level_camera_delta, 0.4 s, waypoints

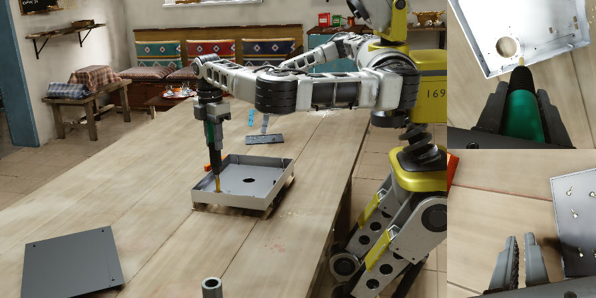R 108 577 1748, -23 95 -22, -1 22 97, 9. L -57 440 1245, 0 100 0, 57 0 -82, 31. Base. Camera 647, -3 34 94, 100 7 0

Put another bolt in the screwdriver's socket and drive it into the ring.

R518528590519539464501 L500498500500500500469 B500500500
